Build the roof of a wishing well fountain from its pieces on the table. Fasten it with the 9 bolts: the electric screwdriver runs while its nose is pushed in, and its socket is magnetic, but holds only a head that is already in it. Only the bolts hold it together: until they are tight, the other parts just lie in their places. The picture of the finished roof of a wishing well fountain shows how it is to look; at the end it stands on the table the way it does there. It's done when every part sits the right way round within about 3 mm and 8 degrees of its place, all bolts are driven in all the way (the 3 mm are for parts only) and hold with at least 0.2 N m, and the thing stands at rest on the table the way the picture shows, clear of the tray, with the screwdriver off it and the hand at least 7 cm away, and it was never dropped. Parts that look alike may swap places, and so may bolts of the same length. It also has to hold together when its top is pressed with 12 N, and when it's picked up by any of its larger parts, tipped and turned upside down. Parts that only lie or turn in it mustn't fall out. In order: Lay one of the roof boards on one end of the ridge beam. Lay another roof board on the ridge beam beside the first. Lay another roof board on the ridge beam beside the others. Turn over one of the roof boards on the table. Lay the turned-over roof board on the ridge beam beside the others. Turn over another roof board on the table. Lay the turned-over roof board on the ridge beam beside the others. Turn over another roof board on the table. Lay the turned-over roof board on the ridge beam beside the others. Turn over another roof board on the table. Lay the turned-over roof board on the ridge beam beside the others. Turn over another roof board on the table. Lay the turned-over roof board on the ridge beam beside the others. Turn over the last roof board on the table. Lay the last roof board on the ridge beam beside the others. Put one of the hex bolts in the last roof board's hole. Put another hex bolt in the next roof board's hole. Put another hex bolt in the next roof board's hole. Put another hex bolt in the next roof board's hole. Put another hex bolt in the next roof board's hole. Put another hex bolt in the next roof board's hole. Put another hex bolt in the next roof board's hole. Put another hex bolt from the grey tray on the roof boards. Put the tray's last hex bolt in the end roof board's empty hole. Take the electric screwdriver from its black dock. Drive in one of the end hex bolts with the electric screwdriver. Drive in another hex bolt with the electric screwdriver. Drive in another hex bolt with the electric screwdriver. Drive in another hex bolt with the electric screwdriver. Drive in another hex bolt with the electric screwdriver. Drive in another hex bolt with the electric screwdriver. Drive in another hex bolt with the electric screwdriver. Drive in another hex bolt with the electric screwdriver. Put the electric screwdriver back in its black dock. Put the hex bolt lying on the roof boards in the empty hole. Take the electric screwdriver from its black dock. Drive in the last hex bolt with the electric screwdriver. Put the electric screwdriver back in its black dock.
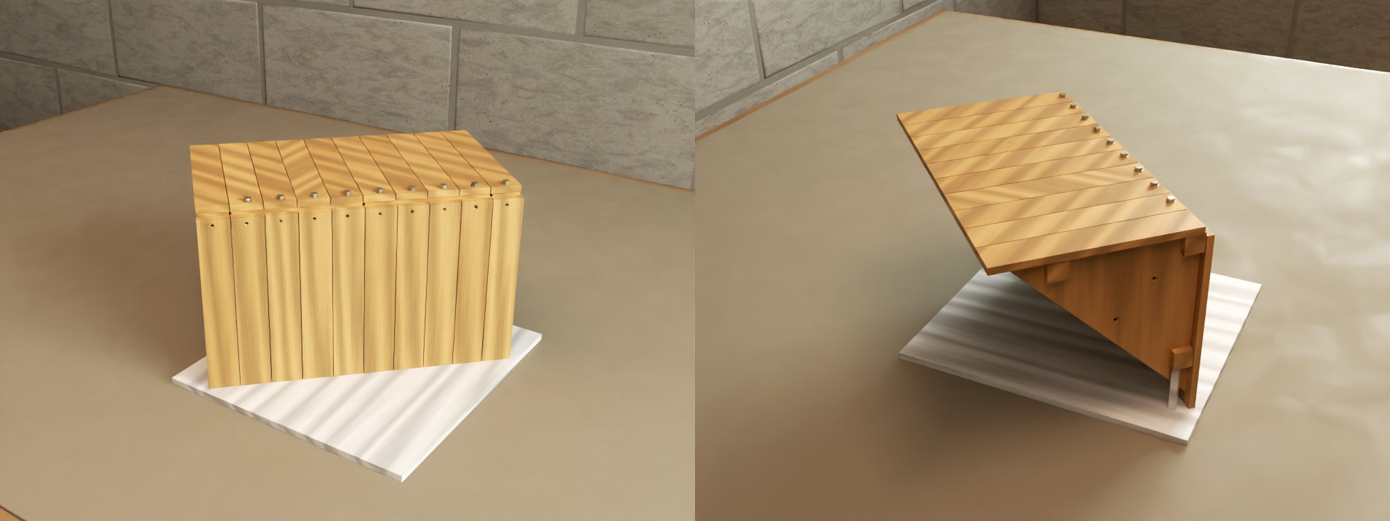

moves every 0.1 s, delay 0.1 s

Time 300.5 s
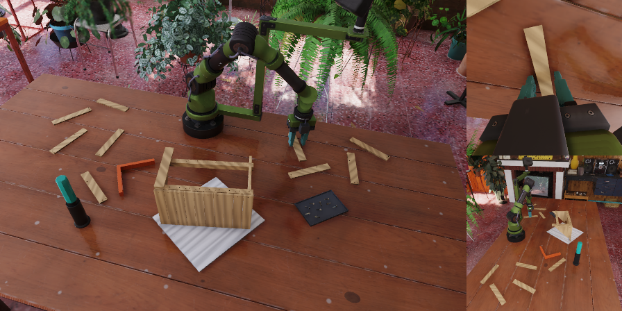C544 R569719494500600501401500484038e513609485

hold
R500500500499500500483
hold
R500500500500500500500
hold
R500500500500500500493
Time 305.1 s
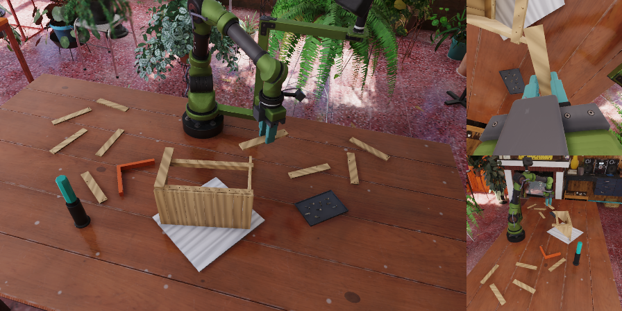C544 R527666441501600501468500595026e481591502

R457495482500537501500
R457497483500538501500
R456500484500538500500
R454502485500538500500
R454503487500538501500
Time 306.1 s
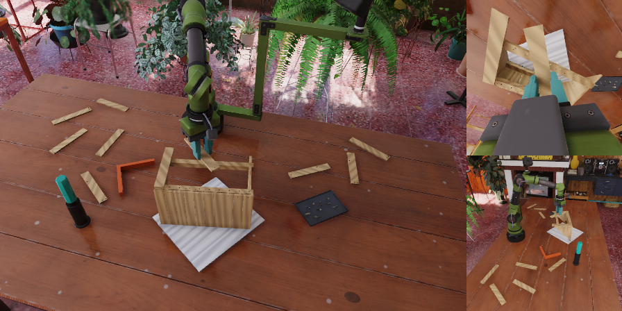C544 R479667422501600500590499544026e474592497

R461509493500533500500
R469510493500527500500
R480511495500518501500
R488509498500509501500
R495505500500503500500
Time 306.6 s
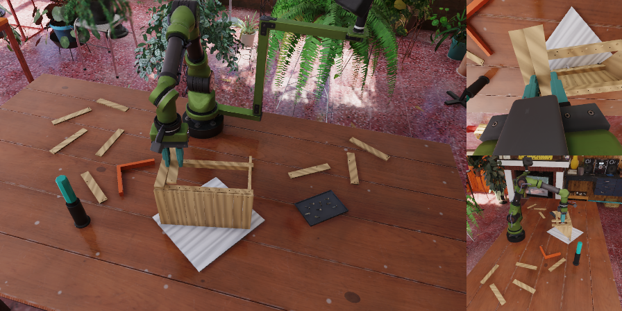C544 R463673418501600500600499497026e470594493

hold
R501500500
hold
R501500500500500500500
hold
R500500500
hold
R501503500
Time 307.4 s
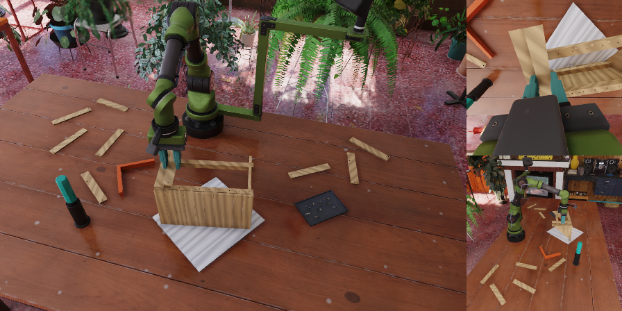C544 R462673418501600500600499495026e470594493

R503508500500500501500
R504509500
R501505500
hold
hold
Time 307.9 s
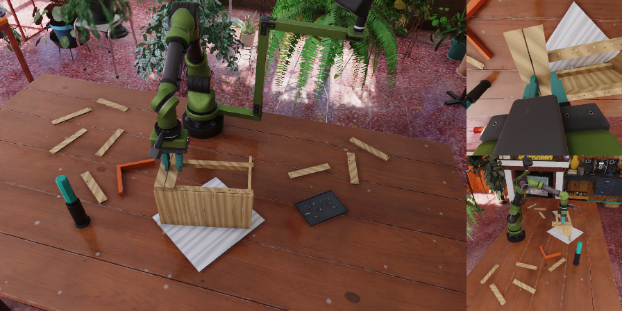C544 R463676418500600500600500495026e470594492

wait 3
R499500500
R498500501
R498500501
hold
R499500500
hold
hold
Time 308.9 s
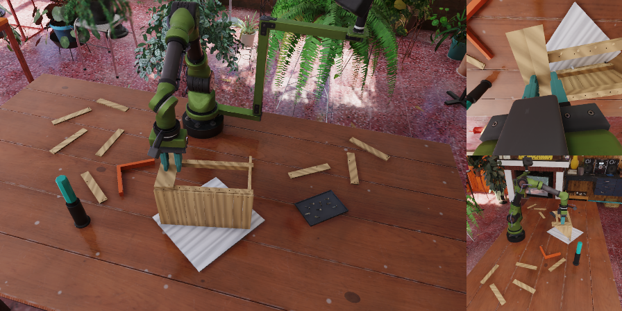C544 R462676419500600500600500495026e470594492

R499500500500500500514
R499500500500500500505
hold
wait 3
R501498500500500500507
R501492499
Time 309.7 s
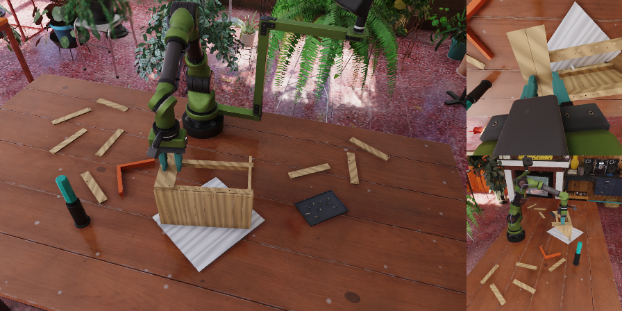C544 R462676419500600500600500495031e470594492

R500485499500500500513
R500483500
R500486500
R500492500
hold
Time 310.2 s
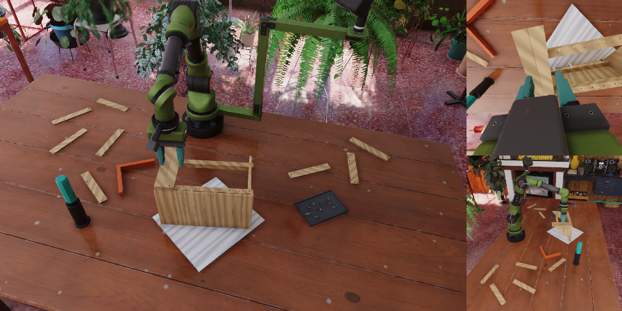C544 R462669418500600500600500495044e470594494

hold
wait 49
R499499500
R495493504
R490486510500501500500
R481489520500502500500
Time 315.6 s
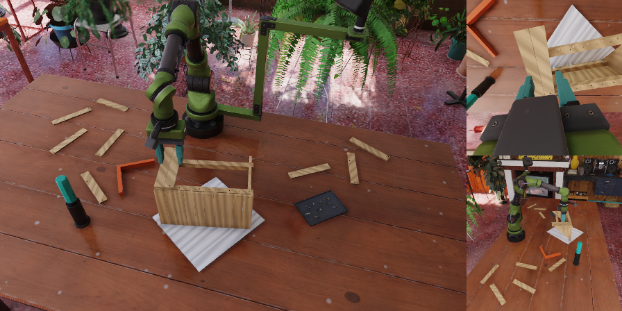C544 R461667420500600500600500495044e470593496

R472498531500503500500
R467504536500504500500
R466507537500504500500
R464508537500503500500
R463508536501503500500
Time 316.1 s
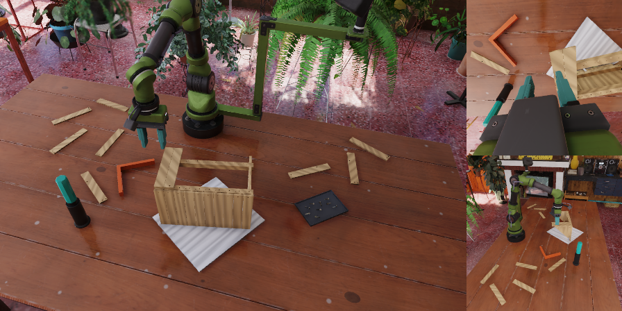C544 R441668438500600499599499489044e470590508

R464510536501504500500
R464512536500504500500
R465514536500504500500
R466517535501504500500
R466519535501504501500
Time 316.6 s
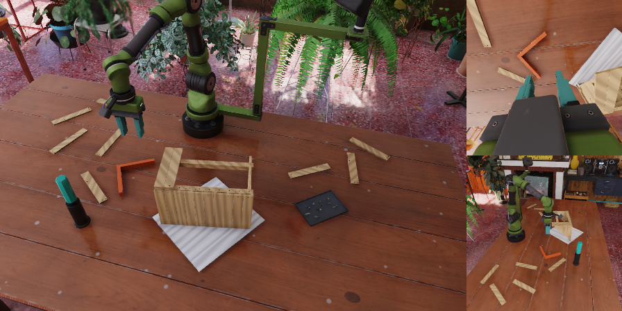C544 R423674454501600499598499482044e468589512

R467521534500503501500
R469523532500503500500
R470526531500504500500
R470527532500504500500
R471528533500504500500
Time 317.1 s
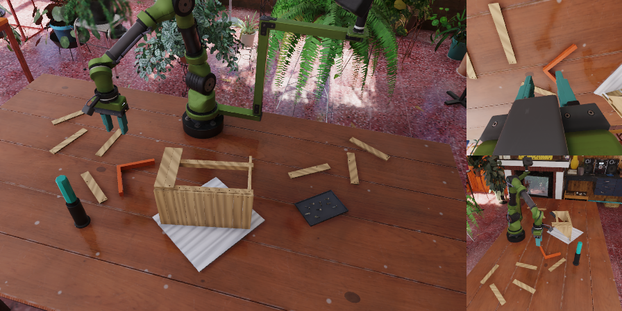C544 R405686471501600499597499475044e460591508

R471528532500503501500
R471527530500503501500
R473526527501503500500
R478526523501503500500
R485524516
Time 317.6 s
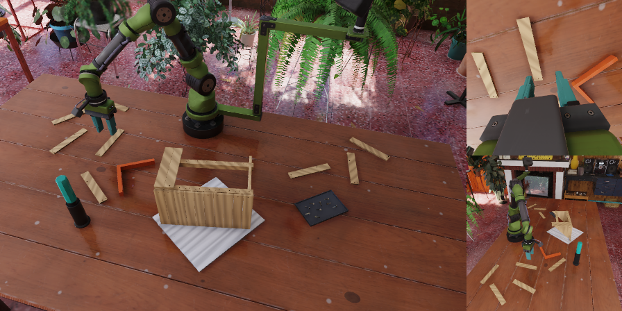C544 R388703487501600500595499469044e446597502

R493520509e485507500
R498513503
hold
hold
hold
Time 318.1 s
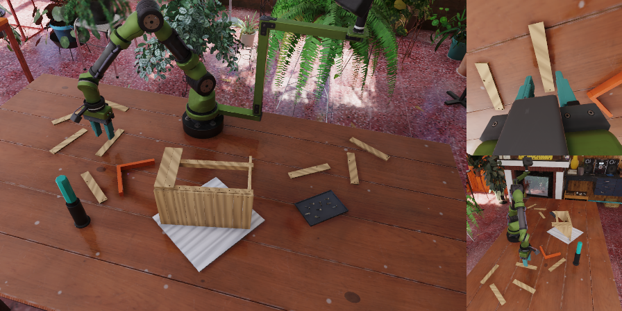C544 R386709490500600500595500468044e442599502

hold
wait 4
R500505500500500500497
R501516501
R502523502499500500504
R502522503
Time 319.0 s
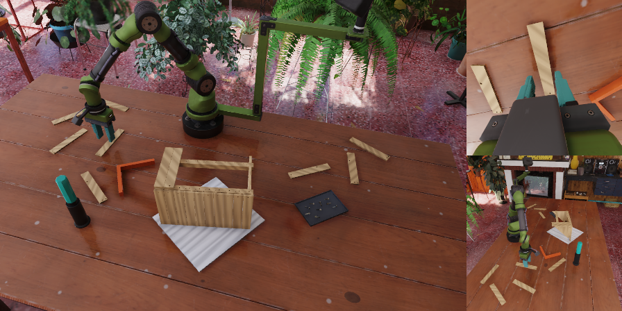C544 R386715490500600500595500468038e439601500

R501516503
hold
R500502500500499500500
hold
R500500500500500500484
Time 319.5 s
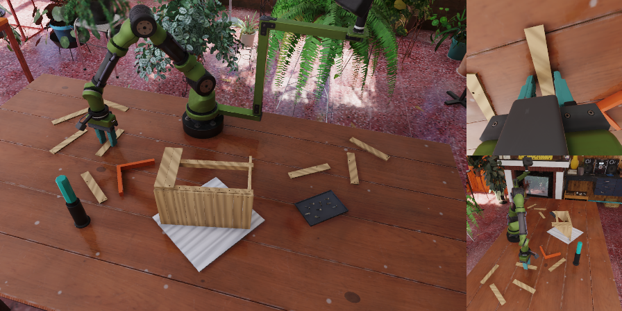C544 R386719491500600499595499469038e436603500

hold
hold
hold
R500500500500500500492
hold
hold
R500500500500500500504
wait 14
R500497500
R500486500
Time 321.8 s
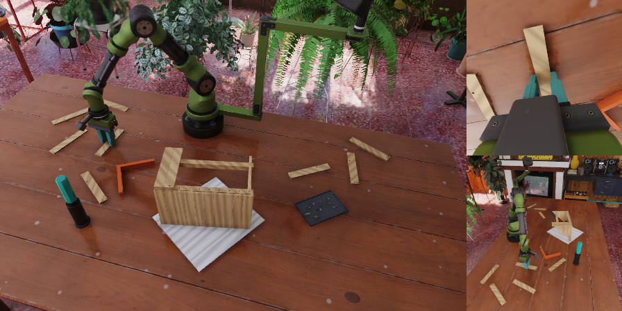C544 R386719491500600499595499469026e437602500

R500474499500499500500
R501464496
R504458491500498500500
R509457482
R514460475500498500500
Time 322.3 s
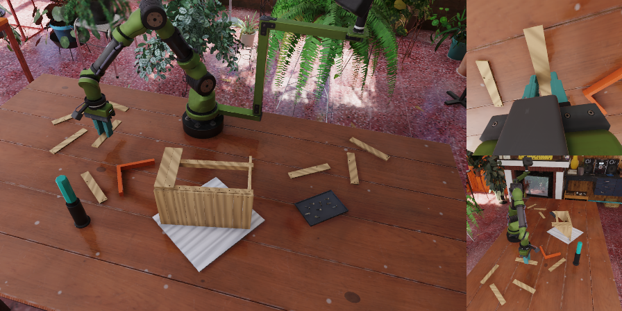C544 R389699487500600499596500471026e449595504

R517465468500497499500
R519470464500497499500
R521475463500497500500
R523478463500497500500
R525480462500497500500
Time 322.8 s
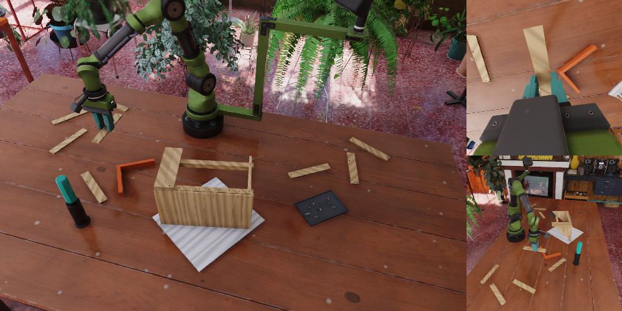C544 R399684470500600499597500476026e460591506

R527481462500497500500
R530482463500497499500
R533484465500497499500
R535486466500497500500
R536487468500497500500
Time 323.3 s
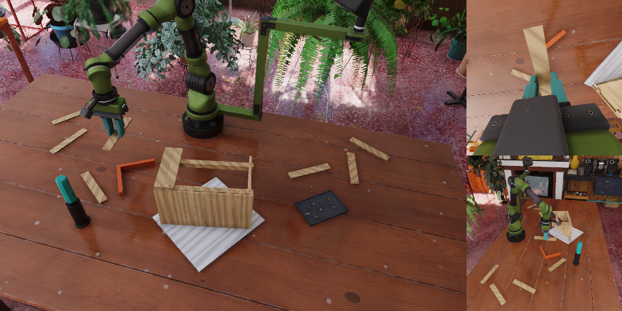C544 R418674450500600500598500482026e466590506

R537490469499497500500
R539492470499497500500
R540494471500497499500
R540496471500497499500
R542497471500497500500
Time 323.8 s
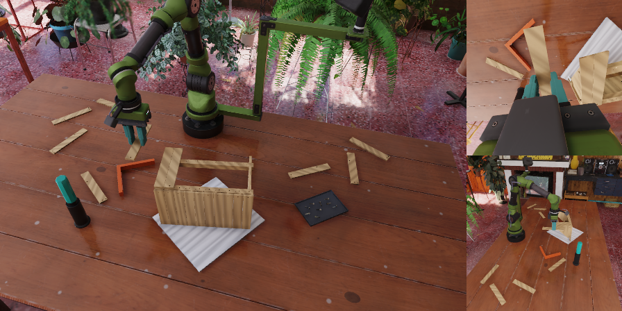C544 R438670436501600500599499487026e469590504

R543498472500497500500
R542500473500497500500
R539502474499497499500
R536504477499497499500
R530506481500498500500e500505486
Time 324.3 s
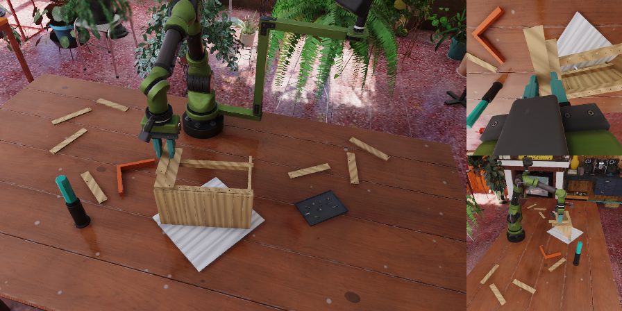C544 R463670422501600500600499493026e472592497

R521508487500498500500
R511509493
R506506497
hold
hold
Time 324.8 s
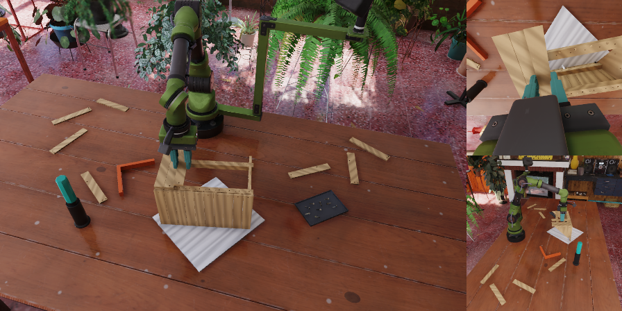C544 R470673418501600500600499495026e472594493

hold
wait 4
R500501499
R500504499
R500506499500500501500
R500507500
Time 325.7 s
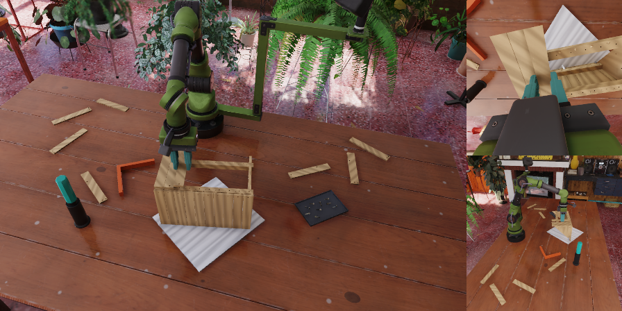C544 R470675418500600500600500495026e472594493

R500505500
R499503500
hold
R499500500
hold
hold
